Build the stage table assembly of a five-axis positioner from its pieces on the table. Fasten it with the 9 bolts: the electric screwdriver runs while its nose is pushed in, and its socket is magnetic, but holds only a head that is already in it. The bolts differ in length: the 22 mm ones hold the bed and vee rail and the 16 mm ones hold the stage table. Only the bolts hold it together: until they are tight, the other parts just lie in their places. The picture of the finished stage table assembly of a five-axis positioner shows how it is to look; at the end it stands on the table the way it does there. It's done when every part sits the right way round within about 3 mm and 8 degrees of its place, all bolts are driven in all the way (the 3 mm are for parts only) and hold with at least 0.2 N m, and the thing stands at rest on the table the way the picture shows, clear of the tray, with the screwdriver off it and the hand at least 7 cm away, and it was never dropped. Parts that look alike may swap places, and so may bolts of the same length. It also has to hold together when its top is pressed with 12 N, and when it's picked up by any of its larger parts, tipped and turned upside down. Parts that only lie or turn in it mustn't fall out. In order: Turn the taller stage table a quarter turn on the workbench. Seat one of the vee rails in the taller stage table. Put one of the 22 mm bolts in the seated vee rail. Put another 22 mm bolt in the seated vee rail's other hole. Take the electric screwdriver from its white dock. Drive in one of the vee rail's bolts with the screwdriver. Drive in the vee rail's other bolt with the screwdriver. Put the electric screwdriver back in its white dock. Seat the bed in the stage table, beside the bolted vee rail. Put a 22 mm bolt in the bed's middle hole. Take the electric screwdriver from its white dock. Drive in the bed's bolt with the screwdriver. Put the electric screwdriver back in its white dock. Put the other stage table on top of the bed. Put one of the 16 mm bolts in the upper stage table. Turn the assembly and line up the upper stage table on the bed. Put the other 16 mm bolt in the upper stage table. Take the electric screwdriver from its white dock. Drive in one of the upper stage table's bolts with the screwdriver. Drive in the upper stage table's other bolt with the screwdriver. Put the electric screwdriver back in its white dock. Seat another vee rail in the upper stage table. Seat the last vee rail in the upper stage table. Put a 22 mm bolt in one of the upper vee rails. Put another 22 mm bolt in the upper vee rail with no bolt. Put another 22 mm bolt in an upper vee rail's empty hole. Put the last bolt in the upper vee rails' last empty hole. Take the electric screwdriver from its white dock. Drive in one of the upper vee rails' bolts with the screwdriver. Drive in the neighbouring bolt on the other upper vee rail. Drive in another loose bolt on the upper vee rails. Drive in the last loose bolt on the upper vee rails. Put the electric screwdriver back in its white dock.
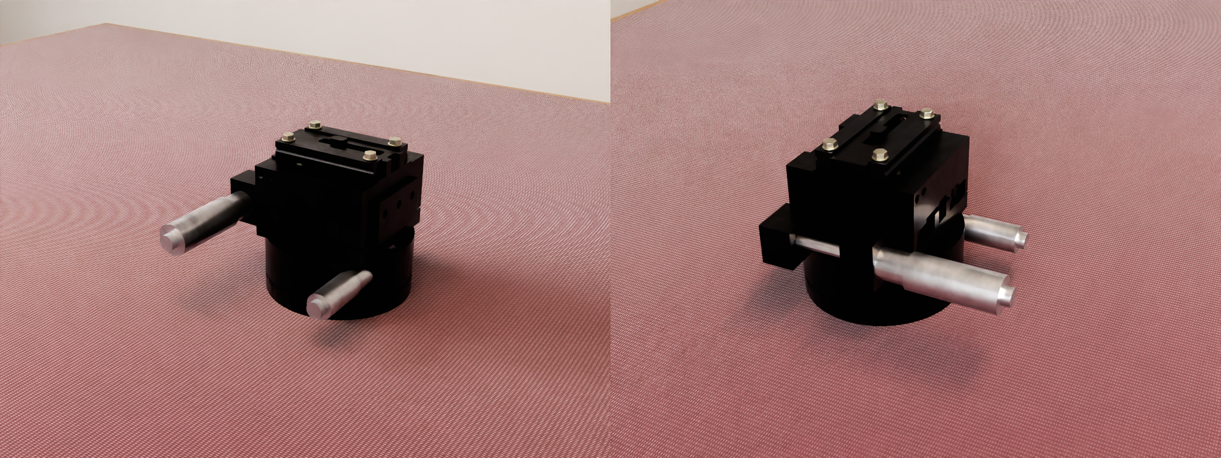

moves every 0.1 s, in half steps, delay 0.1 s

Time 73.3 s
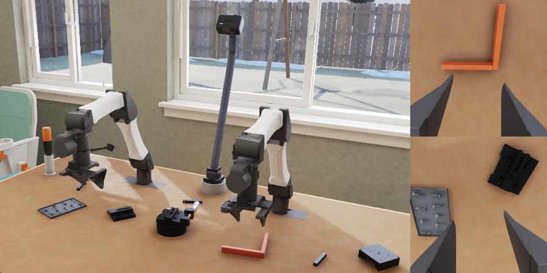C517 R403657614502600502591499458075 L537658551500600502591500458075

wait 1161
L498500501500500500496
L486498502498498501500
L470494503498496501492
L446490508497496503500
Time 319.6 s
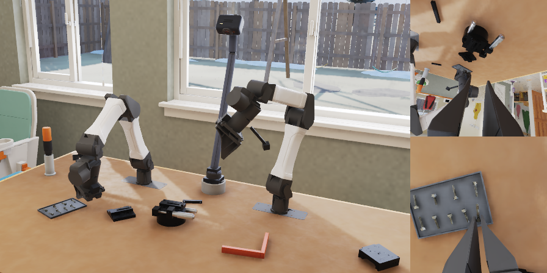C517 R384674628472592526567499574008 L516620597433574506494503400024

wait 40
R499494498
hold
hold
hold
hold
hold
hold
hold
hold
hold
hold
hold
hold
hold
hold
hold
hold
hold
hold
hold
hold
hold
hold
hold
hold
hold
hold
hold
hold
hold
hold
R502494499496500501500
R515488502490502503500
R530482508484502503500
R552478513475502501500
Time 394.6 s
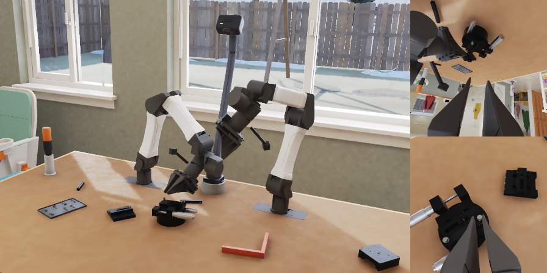C517 R470658611445561443425493566017 L516620597433574506494503400024

R454462501495526485500
R432476496492534480508
R417488494491540478500
R411492498489542478505
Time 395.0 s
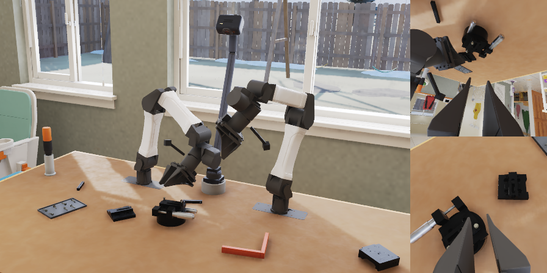C517 R464652611443564448433501575025 L516620597433574506494503400024

R411494504489542478500
R412496508489542478505
R414496512489542478500
R414498514487542479506
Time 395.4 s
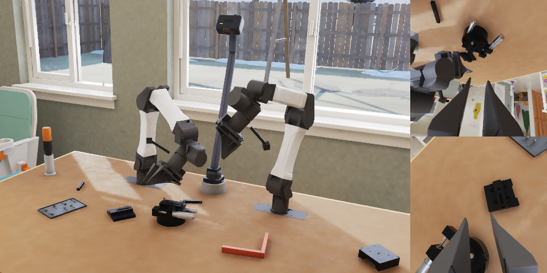C517 R449650611440568459455513588035 L516620597433574506494503400024

R417498517485542479500
R421496522485540479505
R424496525486540481500
R427496528484542482506
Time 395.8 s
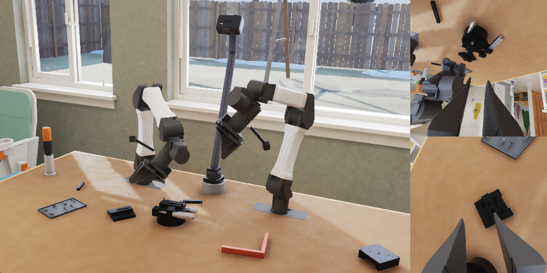C517 R435650614439573468479525595046 L516620597433574506494503400024

R430498530484542482500
R430498532484542482505
R431498534482542482500
R434498537483542484506
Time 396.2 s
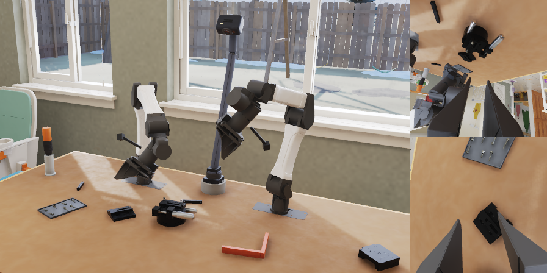C517 R422649618440576476506534594057 L516620597433574506494503400024

R437498540481542485500
R441500541481542485503
R444500542481542485500
R447500545481542487500
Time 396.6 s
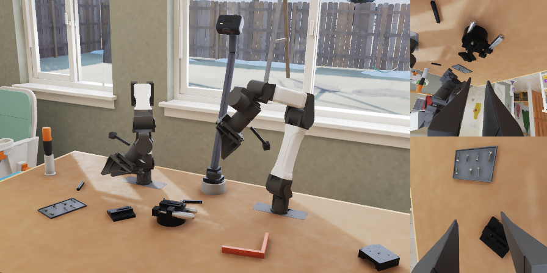C517 R411649625442579482532542585066 L516620597433574506494503400024

R449500547479542487500
R453500550479542487500
R454500549478542488500
R458500548478542490500
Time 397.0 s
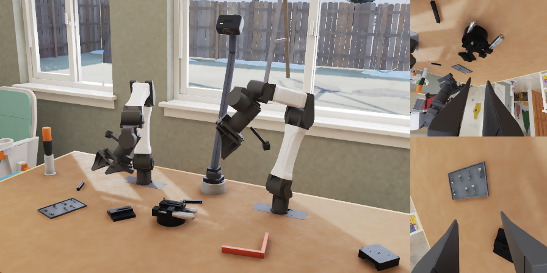C517 R402649633444582487554548569066 L516620597433574506494503400024

R460502548478542490500
R463502549478542490500
R465500548479542492500
R466500546477542492500
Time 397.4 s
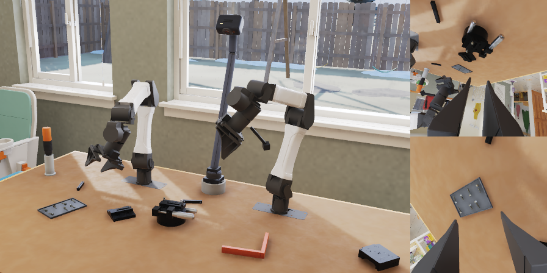C517 R395649641446584490572552547066 L516620597433574506494503400024

R467498542477540492500
R465498536477542492500
R464496532477542494500
R462492526476542497500
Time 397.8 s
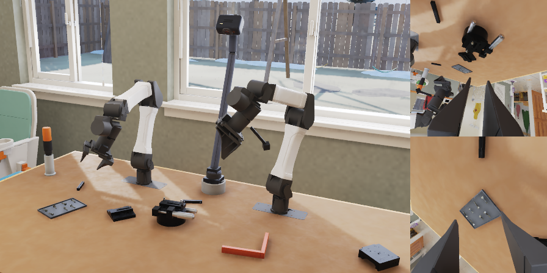C517 R389648648448585493582553521066 L516620597433574506494503400024

R461488522474542497500
R458486521474542497500
R455486522474542497500
R453486525477542499500
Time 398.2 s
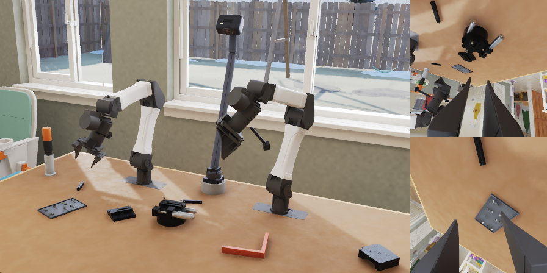C517 R383647653448585494585552492066 L516620597433574506494503400024

R454486527477542499500
R452486529475542501500
R451488532475542501500
R452488534476542503500
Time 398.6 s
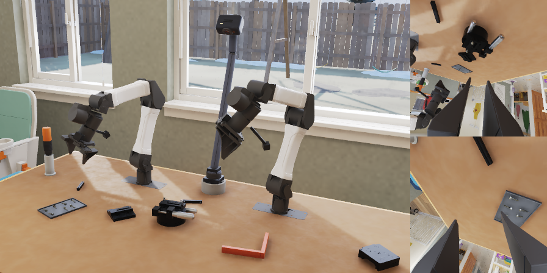C517 R375645658447585495580548465066 L516620597433574506494503400024

R450486536476542503500
R452484540476542503500
R453480544475542506500
R454480548475542506500
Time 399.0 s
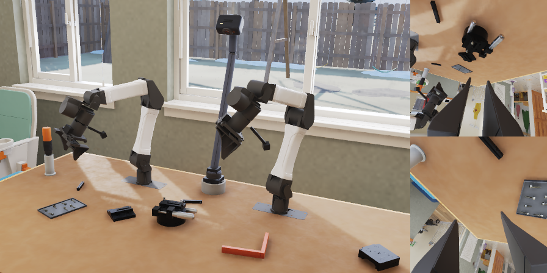C517 R367643664445583497568543440066 L516620597433574506494503400024

R453480550477542507500
R451480553477542507500
R454476556478540509500
R458474561476540509500
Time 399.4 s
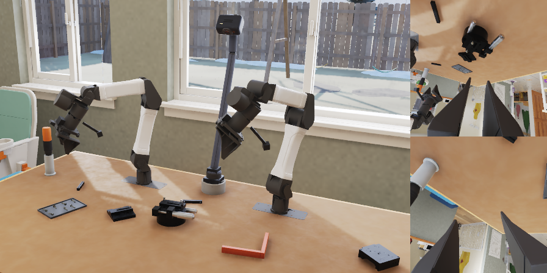C517 R359640673441581500549535420066 L516620597433574506494503400024

R459474565476540511500
R461474570476542511500
R464474574478542511500
R466470579479542513500
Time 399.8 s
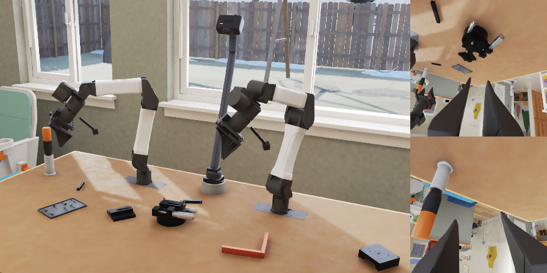C517 R353636683437578504526525407066 L516620597433574506494503400024

R468468581479542515500
R471468582479540515500
R475472581479538515500
R477482574483532513500
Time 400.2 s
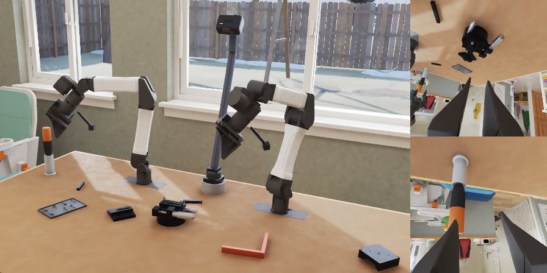C517 R348631697433574510501515401066 L516620597433574506494503400024

R476496558488524510500
R474508539494516506500
R475514522
R481514512
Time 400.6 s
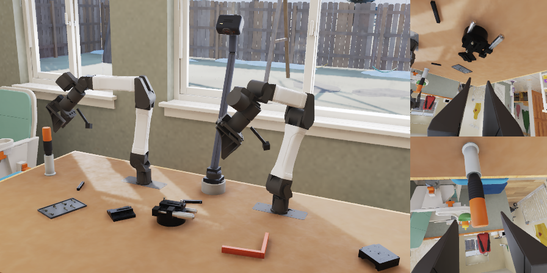C517 R344630708431571516484507401066 L516620597433574506494503400024

hold
hold
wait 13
R498508501
R490514501
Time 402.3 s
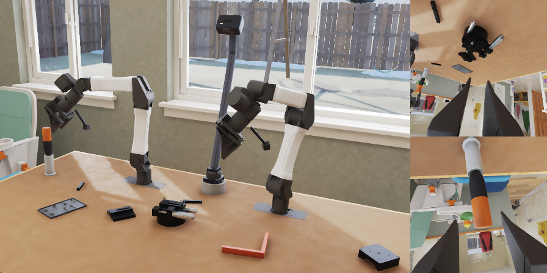C517 R342631709430570516483506402066 L516620597433574506494503400024

R480524504
R472530504
R468532506
R466532506
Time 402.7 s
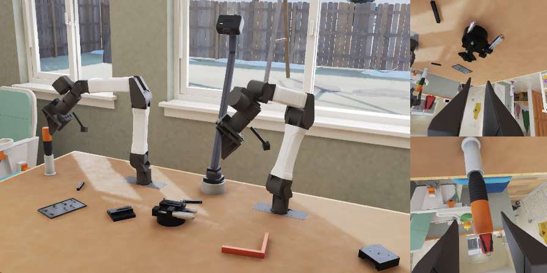C517 R338634709431570516483506402066 L516620597433574506494503400024

R466534504498500501500
R468536506
R468538504
R471534502
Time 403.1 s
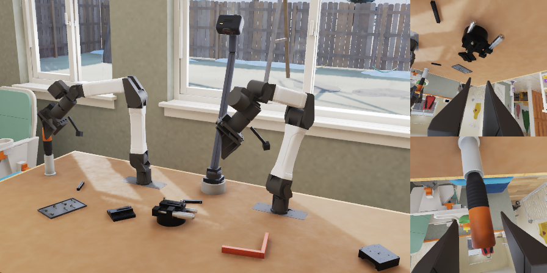C517 R333639710430570516483506402066 L516620597433574506494503400024

R476530503
R485522505
hold
hold
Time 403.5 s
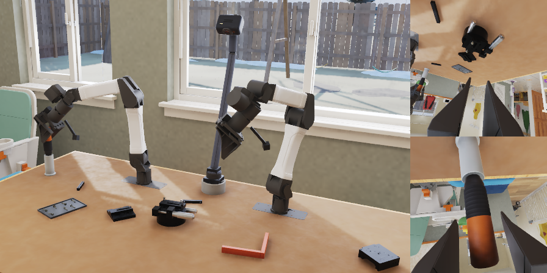C517 R329643711430570516483506402066 L516620597433574506494503400024

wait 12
R498508499498500499460
R498508499498500499460
R498506499500500500460
R500502500500500500464
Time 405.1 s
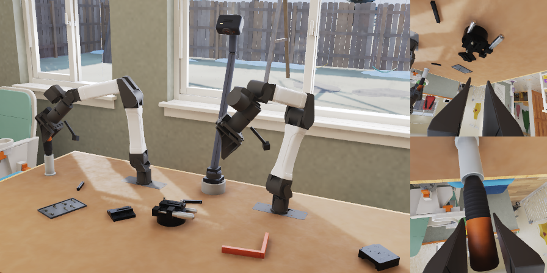C517 R329644711430570515483505402036 L516620597433574506494503400024

R499504504500502500500
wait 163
R496492501501500502500
R494478502501500504500
R492466507502502506500
R487452506501502510500
R484442503502500512500
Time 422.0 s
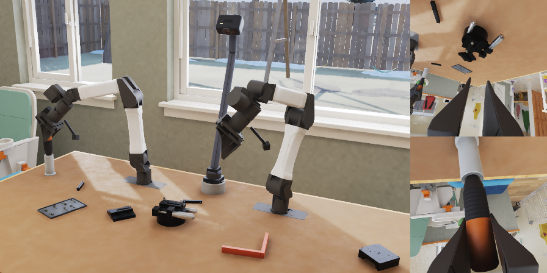C517 R329642711431570516483505402036 L516620597433574506494503400024

R480436502503500516500
R478424503503500518500
R475412508504500520500
R473398508505502522500
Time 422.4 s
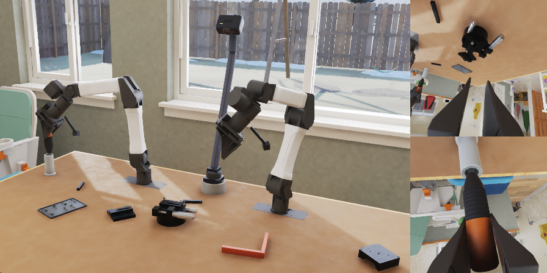C517 R330638710431571515483505402036 L516620597433574506494503400024

R475386506
R477376507
R479372500
R484370496504498520500
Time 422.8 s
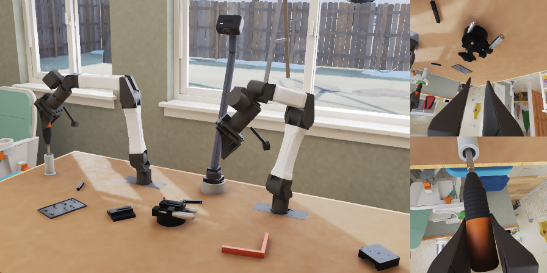C517 R329626710431570516483505402036 L516620597433574506494503400024

R490372486504496520500
R500384458503490518500
R511402426501480518500
R523424399501472518500
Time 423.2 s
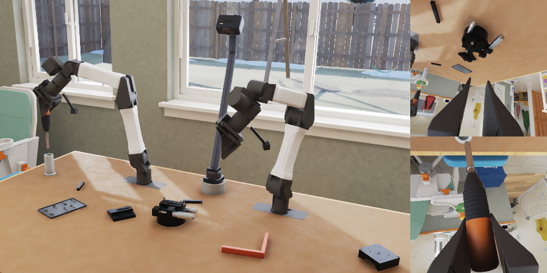C517 R330612706429570514486506401036 L516620597433574506494503400024

R533440390499468517500
R544448384500466519500
R552454382498466520500
R561462383498466520500
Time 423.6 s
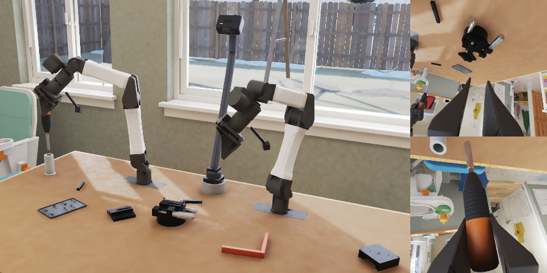C517 R338609688429570501504505400036 L516620597433574506494503400024

R566466386498464520500
R569470391495462518500
R570472395495462518500
R568470394493460519500
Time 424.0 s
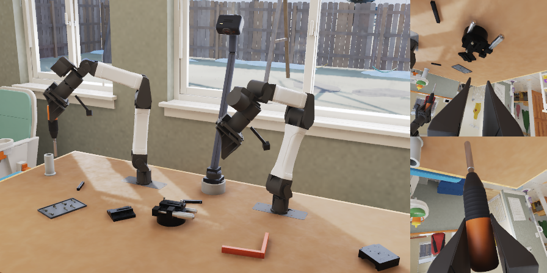C517 R352610669431570485526505404036 L516620597433574506494503400024

R567468390493458519500
R566464386491456517500
R565464384491454517500
R568464387488454516500
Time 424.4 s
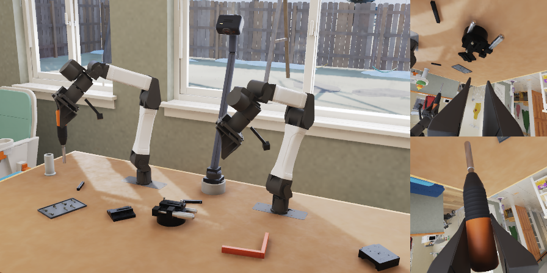C517 R366611651437570468549505413036 L516620597433574506494503400024

R574464392488452516500
R581464396488452514500
R588464398486452515500
R597466406485452513500
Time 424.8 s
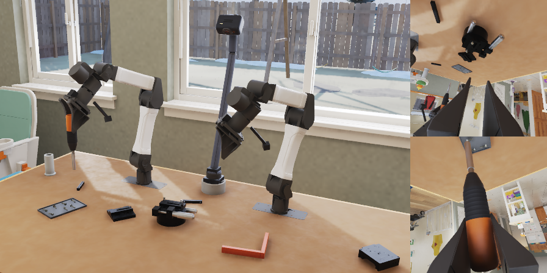C517 R380611634448570451571504430036 L516620597433574506494503400024

R604470416485452511500
R609470427485454511500
R614468434484454509500
R615466440483452507500
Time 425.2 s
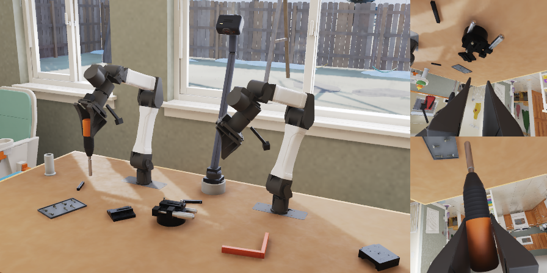C517 R400613622463570439588504453036 L516620597433574506494503400024

R615466446481454506500
R616468454483454505500
R619468458482452503500
R622466454482452503500
